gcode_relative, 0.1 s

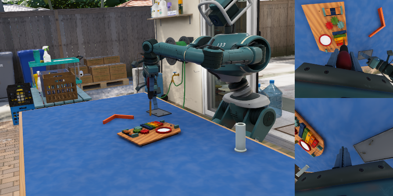R 413 -169 65, 3 40 -92, -28 -88 -39, 2. L 519 18 230, -2 -21 -98, -13 -97 21, 34. Base. Camera 1083 1354 520, -37 -90 -23, -92 39 -7

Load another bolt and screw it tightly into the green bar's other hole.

T1 G91 G1 X6.3 Y3.5 Z1.7 A1.8 B-4.0 C6.8 S0.1
T2 G91 G1 X-1.0 Y-1.6 Z1.4 A-1.5 B-0.8 C-3.0 S0.3
